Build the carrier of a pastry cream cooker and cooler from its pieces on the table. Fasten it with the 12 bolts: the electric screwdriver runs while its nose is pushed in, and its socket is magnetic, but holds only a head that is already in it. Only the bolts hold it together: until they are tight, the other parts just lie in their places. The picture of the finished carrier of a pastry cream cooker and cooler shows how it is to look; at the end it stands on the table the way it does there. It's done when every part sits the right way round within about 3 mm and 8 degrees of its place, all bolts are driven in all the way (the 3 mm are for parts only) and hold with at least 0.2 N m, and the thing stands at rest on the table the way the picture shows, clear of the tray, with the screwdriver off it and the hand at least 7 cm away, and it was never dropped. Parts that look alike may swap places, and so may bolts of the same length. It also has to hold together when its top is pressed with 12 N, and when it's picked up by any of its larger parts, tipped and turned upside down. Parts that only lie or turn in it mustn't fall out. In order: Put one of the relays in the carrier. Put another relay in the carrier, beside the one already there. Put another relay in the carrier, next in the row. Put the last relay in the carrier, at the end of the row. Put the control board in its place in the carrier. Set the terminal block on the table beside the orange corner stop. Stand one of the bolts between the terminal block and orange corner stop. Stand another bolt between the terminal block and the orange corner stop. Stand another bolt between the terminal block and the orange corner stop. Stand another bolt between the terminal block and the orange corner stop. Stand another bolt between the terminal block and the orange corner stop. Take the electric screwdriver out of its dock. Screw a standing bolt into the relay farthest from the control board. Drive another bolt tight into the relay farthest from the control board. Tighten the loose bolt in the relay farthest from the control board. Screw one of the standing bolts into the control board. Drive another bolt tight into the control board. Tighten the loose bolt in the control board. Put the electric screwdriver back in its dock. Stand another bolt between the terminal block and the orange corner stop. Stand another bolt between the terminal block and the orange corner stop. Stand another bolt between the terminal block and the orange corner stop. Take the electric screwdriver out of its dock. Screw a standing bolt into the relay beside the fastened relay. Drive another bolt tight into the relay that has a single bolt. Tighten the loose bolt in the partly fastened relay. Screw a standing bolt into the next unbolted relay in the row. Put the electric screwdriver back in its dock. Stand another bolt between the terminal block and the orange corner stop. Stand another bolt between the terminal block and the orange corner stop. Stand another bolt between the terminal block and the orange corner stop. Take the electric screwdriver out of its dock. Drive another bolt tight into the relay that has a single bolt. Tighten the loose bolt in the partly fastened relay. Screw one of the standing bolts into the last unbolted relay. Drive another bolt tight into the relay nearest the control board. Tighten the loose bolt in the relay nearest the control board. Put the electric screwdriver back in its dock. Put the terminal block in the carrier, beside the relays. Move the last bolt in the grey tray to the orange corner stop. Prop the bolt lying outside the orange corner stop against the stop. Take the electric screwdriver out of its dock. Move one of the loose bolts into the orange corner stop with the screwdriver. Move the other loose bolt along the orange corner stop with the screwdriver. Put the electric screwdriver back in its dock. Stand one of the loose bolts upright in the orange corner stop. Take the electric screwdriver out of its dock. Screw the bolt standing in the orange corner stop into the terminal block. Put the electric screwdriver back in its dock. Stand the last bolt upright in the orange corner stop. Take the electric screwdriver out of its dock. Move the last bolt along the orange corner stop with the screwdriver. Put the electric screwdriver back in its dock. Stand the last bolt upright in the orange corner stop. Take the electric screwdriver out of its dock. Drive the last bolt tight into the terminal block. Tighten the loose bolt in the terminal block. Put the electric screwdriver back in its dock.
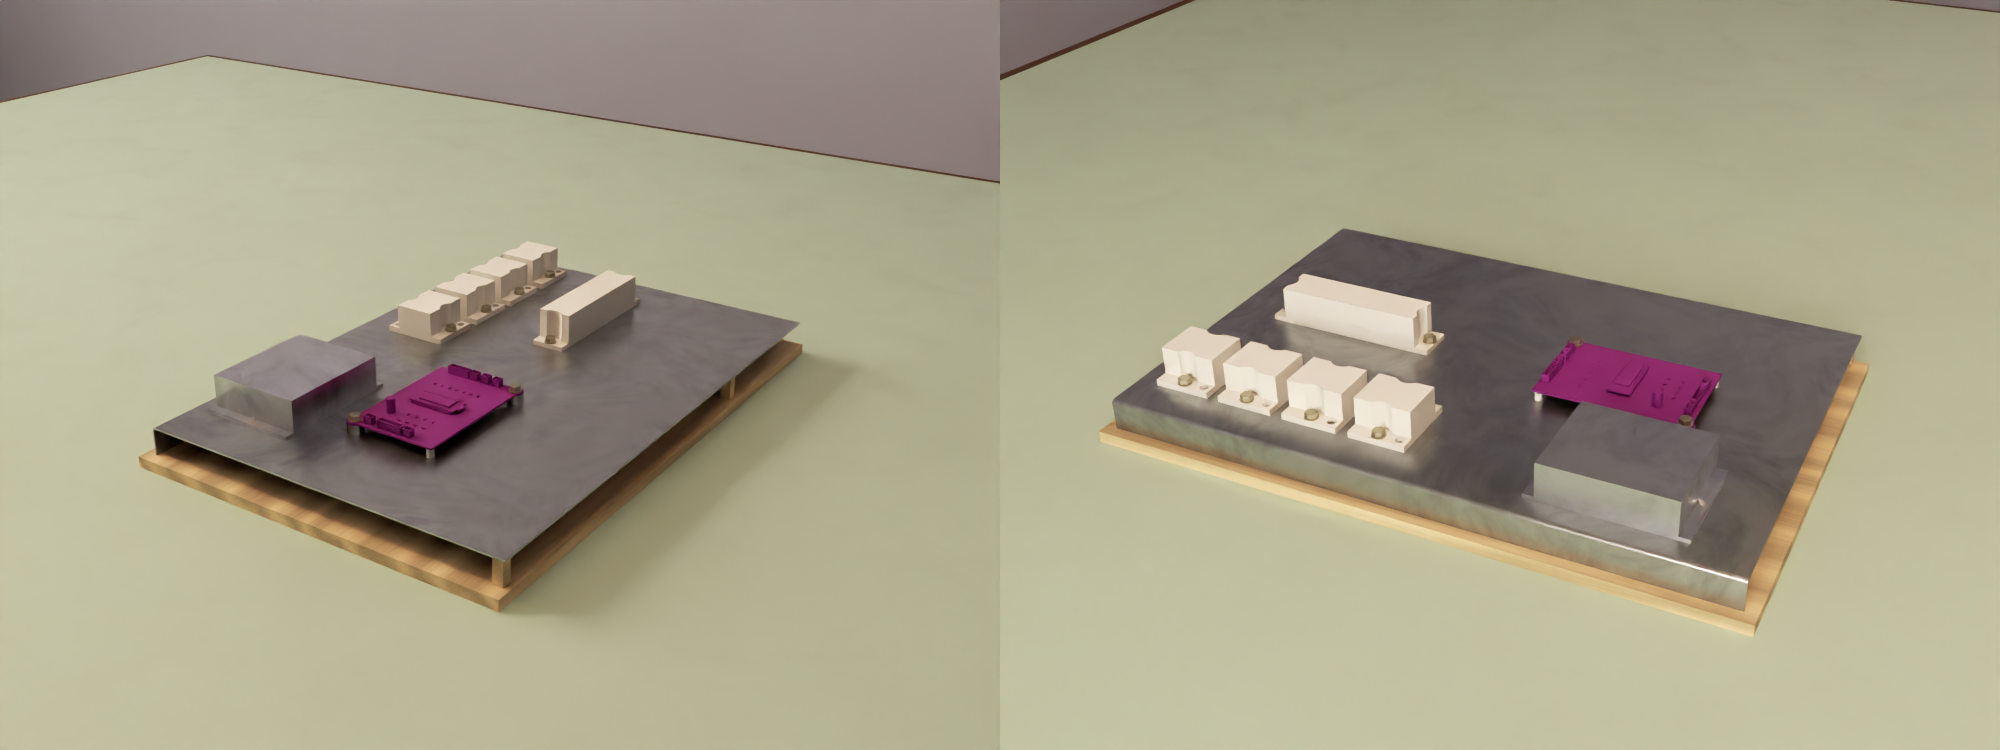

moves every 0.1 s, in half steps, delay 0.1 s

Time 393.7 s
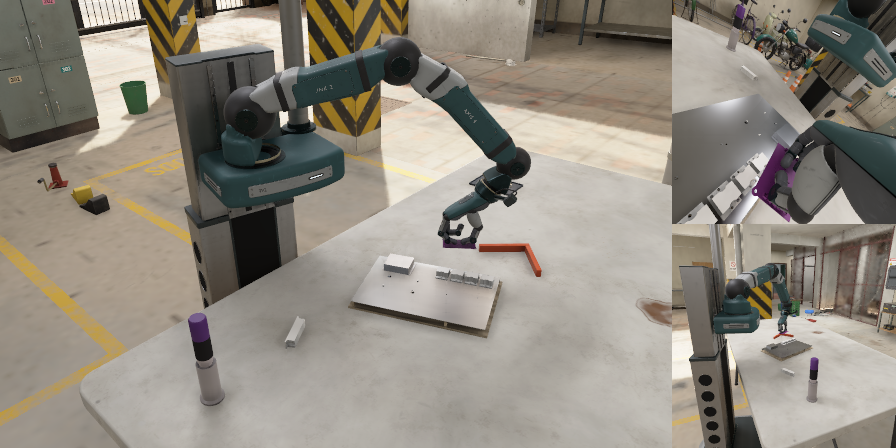C527 R569672550498599487402501519000t518534606i519556608m507543571e532561556

hold
R500500498
hold
hold
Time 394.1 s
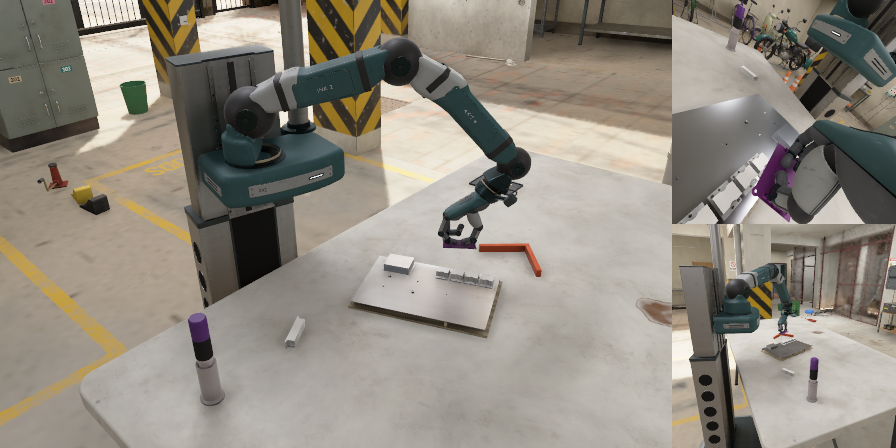C527 R569672550498599487402501519000t518534606i519556608m507543571e533561556

hold
B500500500
hold
hold
E510503
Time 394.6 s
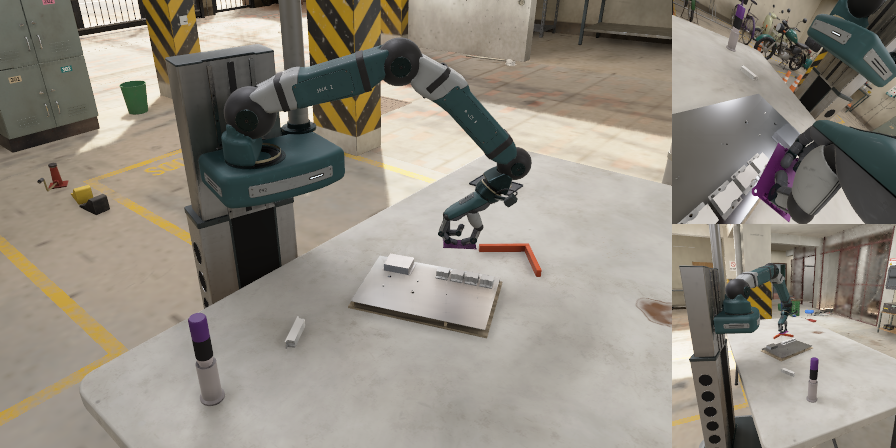C527 R569672550498599487402501519000t518534606i519556608m507543571e533561556

E534509
E567518
E600526
E625532
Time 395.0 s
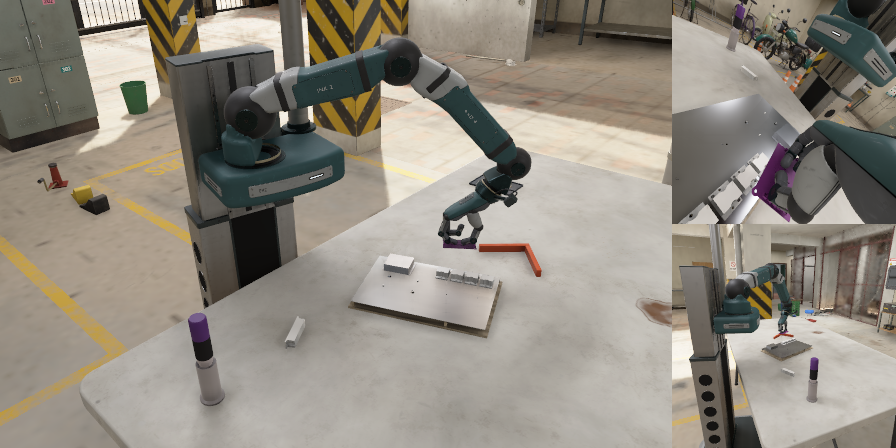C527 R569672550498599487402501519000t518534606i519556608m507543571e533561556

E638535
E637534
E621531
E594524
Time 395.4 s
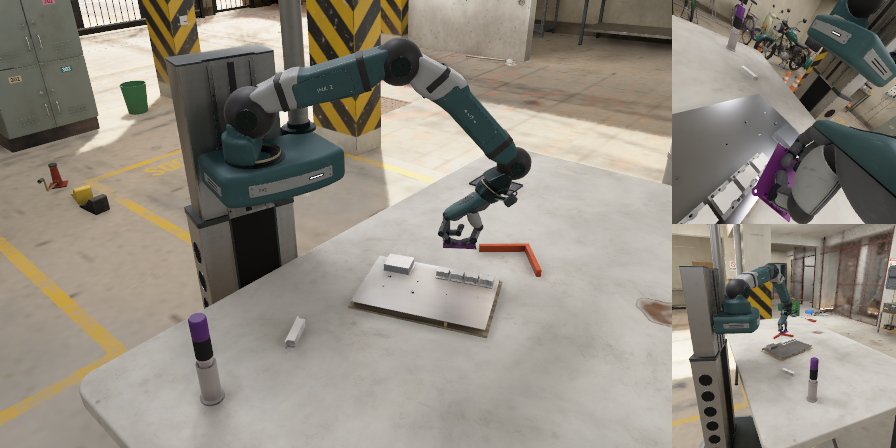C527 R569672550498599487402501519000t518534606i519556608m507543571e533561556

E558515
hold
hold
hold
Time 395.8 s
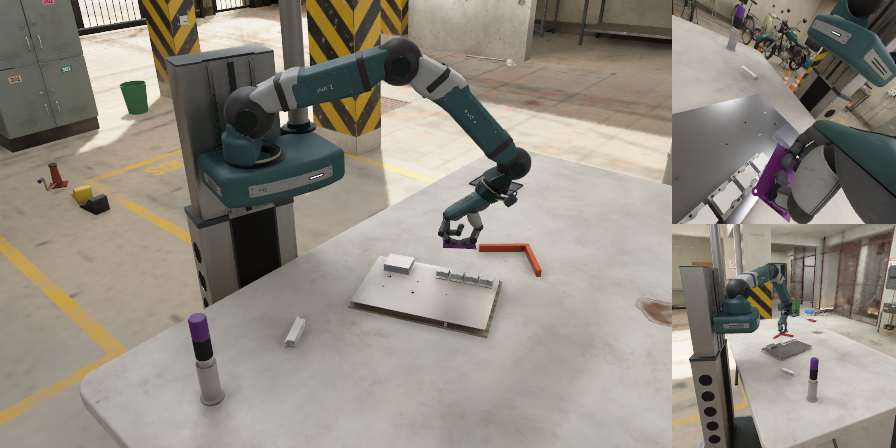C527 R569672550498599487402501519000t518534606i519556608m507543571e533561556

hold
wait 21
R499500499
R486504494500502500500
R466510488499504499500
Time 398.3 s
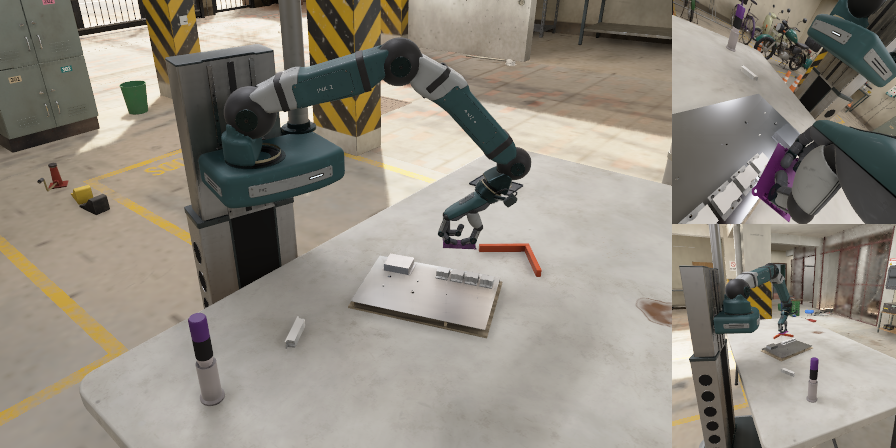C527 R568672550498599487402501520000t518534606i519556608m507543571e532561556

R448512481499506499500
R438514477499508499500
R432516477499508499500
R430518477499510499500
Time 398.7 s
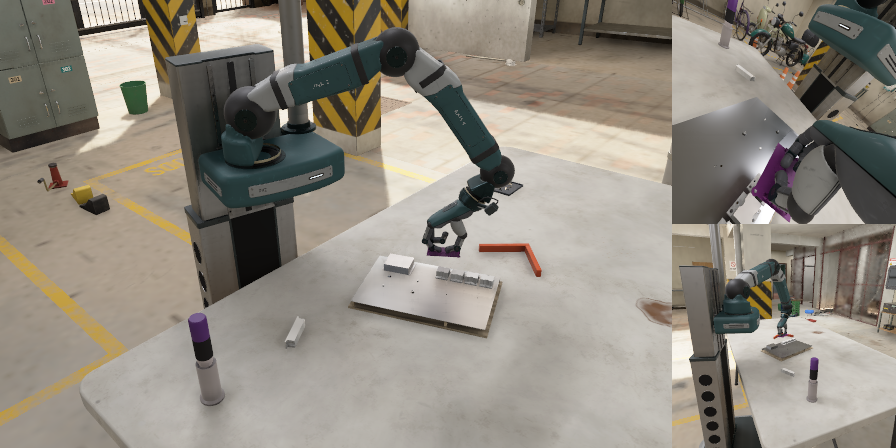C527 R556676545499599486403502525000t518534606i519556608m507543571e530554552

R431518478497510497500
R434516478499510499500
R437514478499510499500
R441516480499510499500
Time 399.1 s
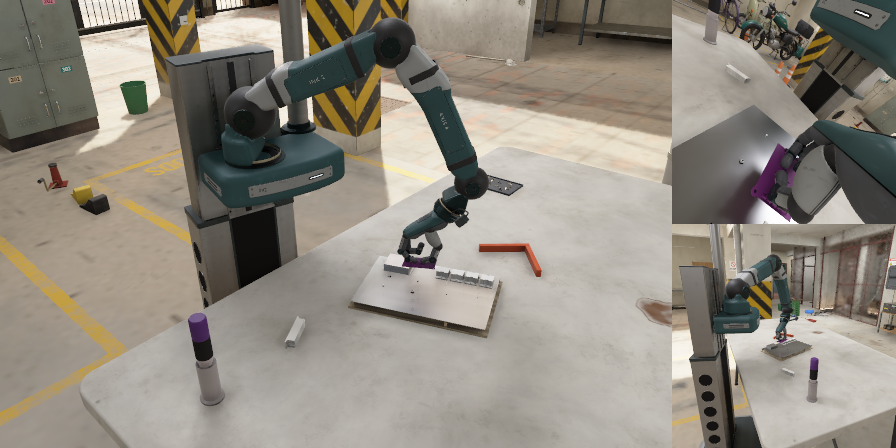C527 R541679540500599485406505533000t518534606i519556607m507543571e527549548

R451520484499510499500
R465526490
R479528496500504500500
R492524500
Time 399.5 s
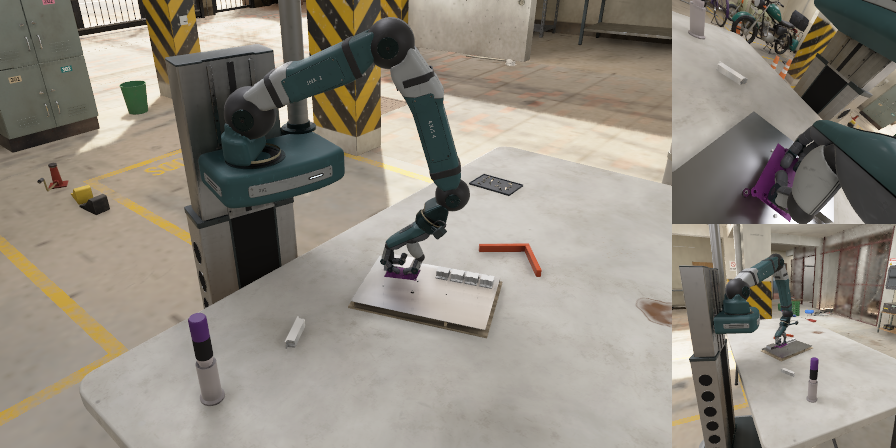C527 R533685537500599484407506537000t518535606i519556607m507543571e527550544

R499514501
R500506500
hold
hold
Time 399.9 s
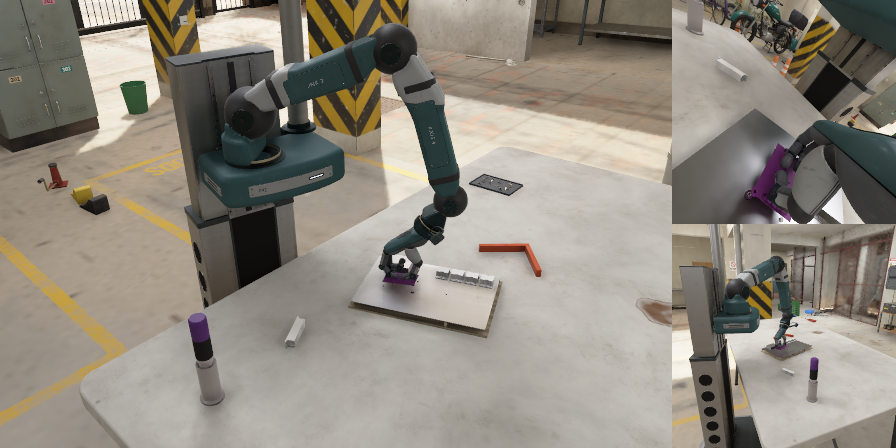C527 R533687537499599484408506538000t518535606i519556607m507543571e528552544

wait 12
R500500500500500503500
R500502500499502504500
R501504501499502504500
R501502501500502506500
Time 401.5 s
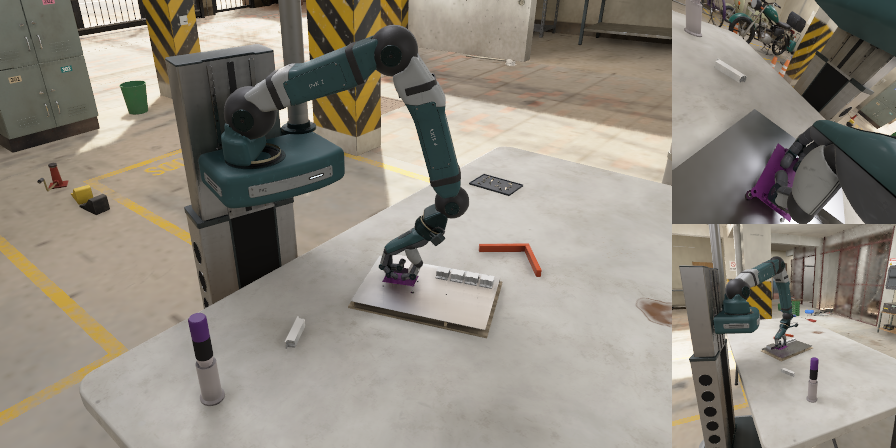C527 R533687537497599483408504538000t518535606i519556607m507543571e528553544

R500500500
hold
hold
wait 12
R500504500
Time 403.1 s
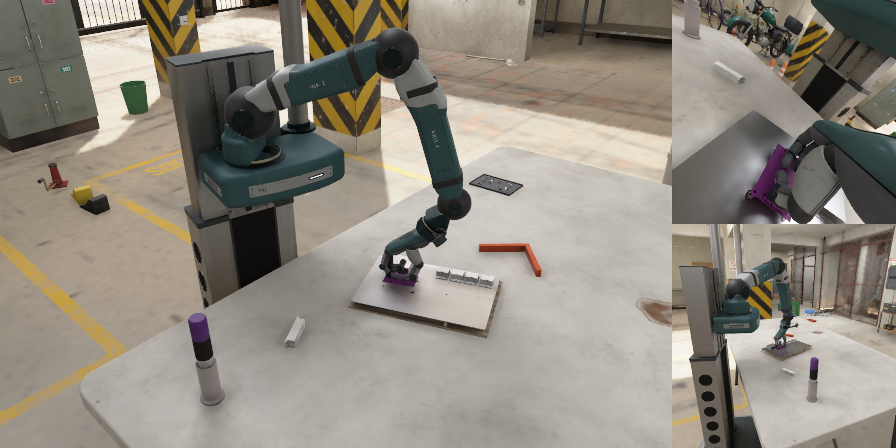C527 R533687538495598483408502539000t518535606i519556607m507543571e529554544

R500508500
R500508500
R500508500
R500506500
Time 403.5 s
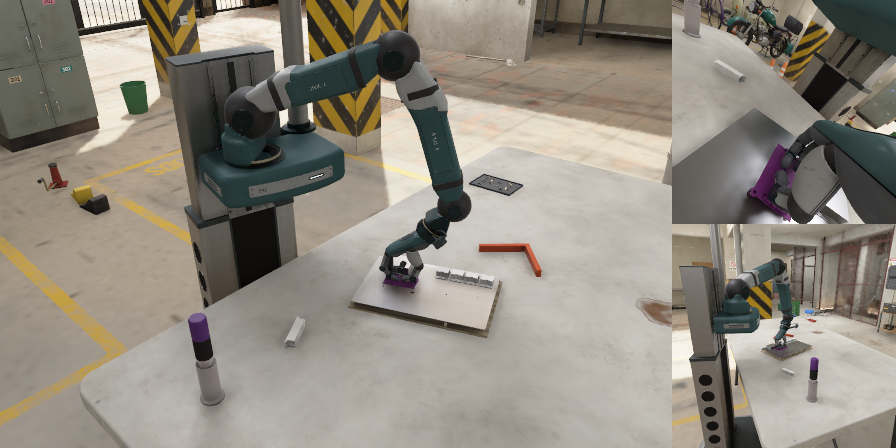C527 R533689537495598483408502539000t518535606i519556607m507543571e530556544

hold
hold
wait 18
R501500499
Rt500499500i500501500
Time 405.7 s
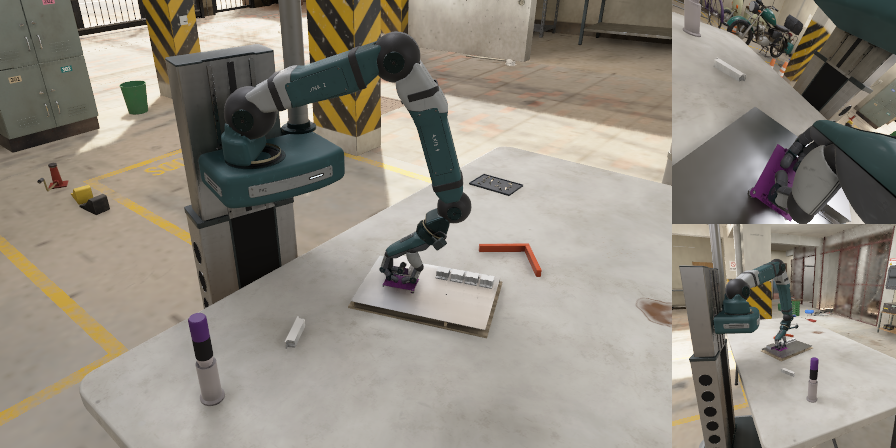C527 R533689537495598483408502539000t518535606i519556607m507543571e530556544

R501498499t500498500i500502500
R501498499
Rt500501500i500503500m500500501
Rt500501500m500500502
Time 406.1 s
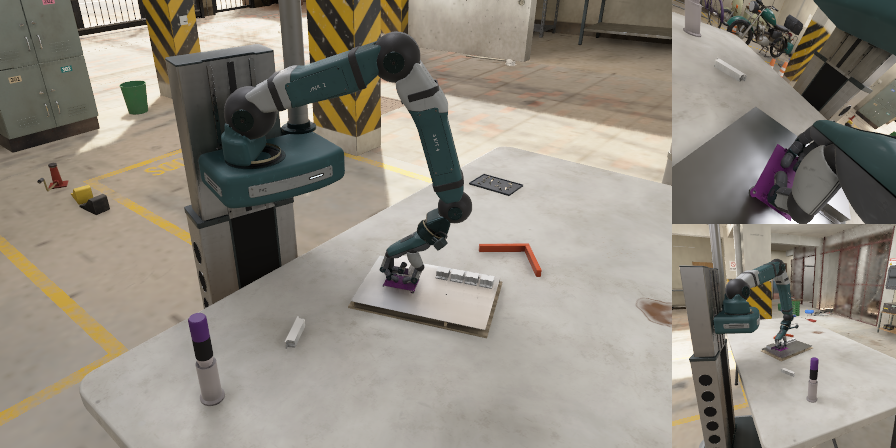C527 R533689537495599484408502539003t518533606i519559607m507543572e530556544

R500498500m500500502
R500496500m500500502
R500494500
R500494500
R500492500
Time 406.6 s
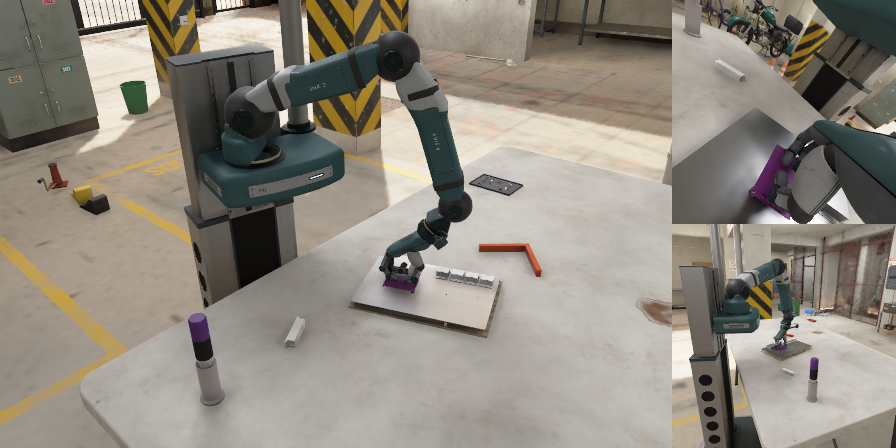C527 R533689537495599484408502539003t518534606i519560607m507543574e529555544

R500492500
hold
hold
hold
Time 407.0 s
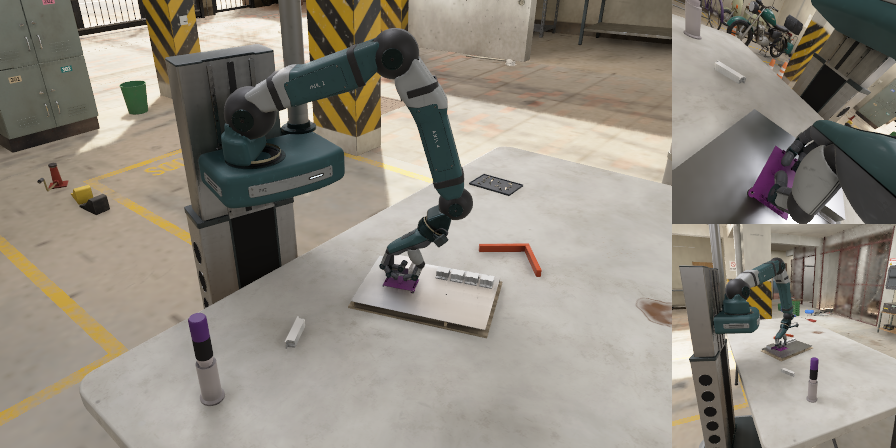C527 R533687537495599484408502539003t518534606i519560607m507543574e529554544

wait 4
R500496503
R501488510500496500500
R504482518500494500500
R504482521500492500500
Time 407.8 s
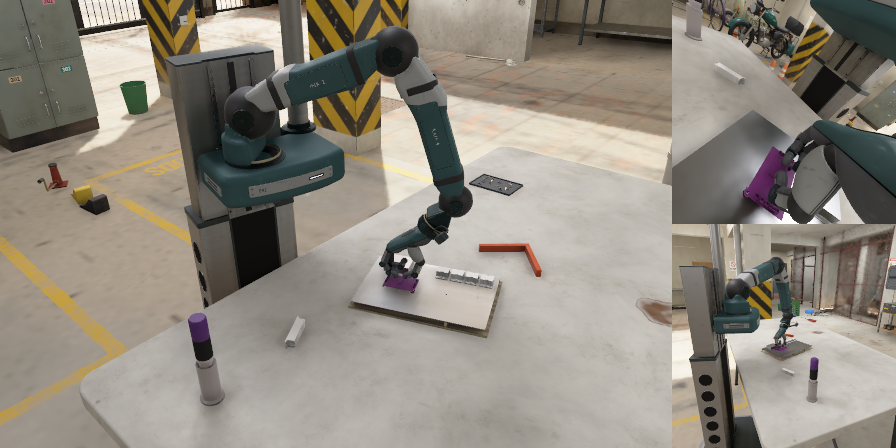C527 R534685539495598483407502537003t518534606i519560607m507543574e529552546

R503486520500492500500
R501492513
hold
hold
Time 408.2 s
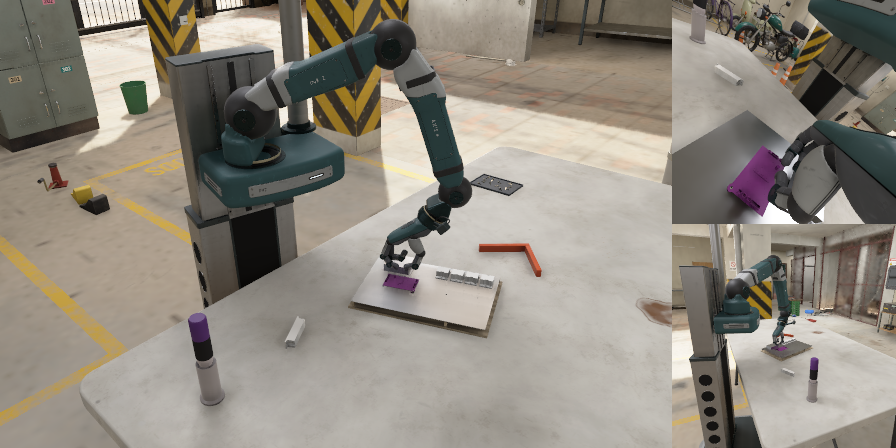C527 R534683542496598483406502533003t518534606i519560607m507543574e528551549

hold
hold
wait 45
R500492500
R501476499
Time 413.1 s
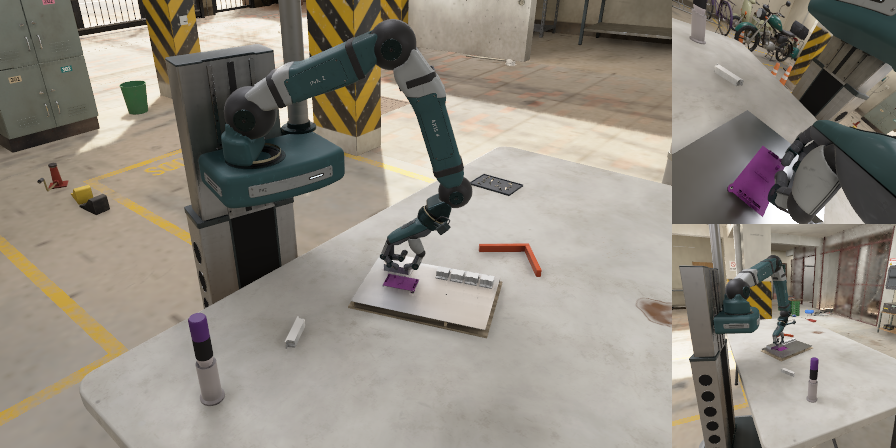C527 R534683542496598483406502533003t518534606i519560607m507543574e528551549

R500466497
R499468499
R500478500
R500490500
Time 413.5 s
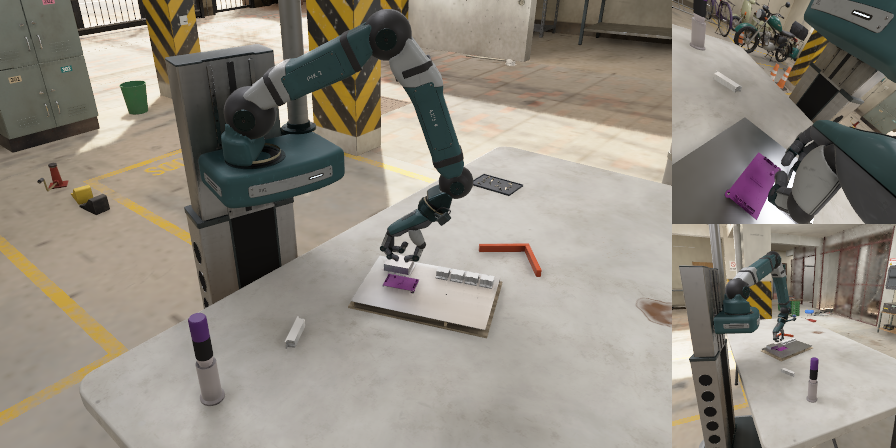C527 R534677542496599483406502534003t518534606i519560607m507543574e526546549

hold
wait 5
Rt500499502i499501503
Rt500493509i497510511
Rt500476518i496527518
